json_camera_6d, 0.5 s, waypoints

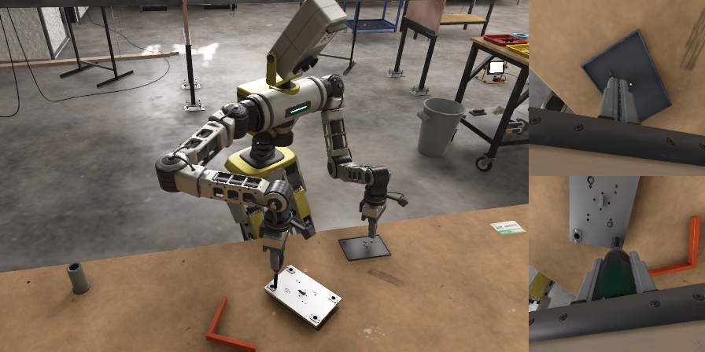R 34 221 1042, 0 83 56, -30 53 -79, 35. L 357 191 1297, 4 91 41, -53 37 -76, 2. Base. Camera 925, 2 -82 -57
{"right": {"position": [0.034, 0.221, 1.042], "rotation": [0.955, 0.167, -0.247, -0.298, 0.531, -0.793], "gripper": 0.035}, "left": {"position": [0.357, 0.191, 1.297], "rotation": [0.847, 0.184, -0.498, -0.529, 0.370, -0.764], "gripper": 0.002}, "base": [0.000, 0.000, 0.000]}

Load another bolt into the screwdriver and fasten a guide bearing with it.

{"right": {"position": [0.034, 0.223, 1.044], "rotation": [0.955, 0.169, -0.245, -0.298, 0.533, -0.792], "gripper": 0.025}, "left": {"position": [0.327, 0.192, 1.281], "rotation": [0.311, 0.188, -0.932, -0.950, 0.087, -0.300], "gripper": 0.000}, "base": [0.000, 0.000, 0.000]}
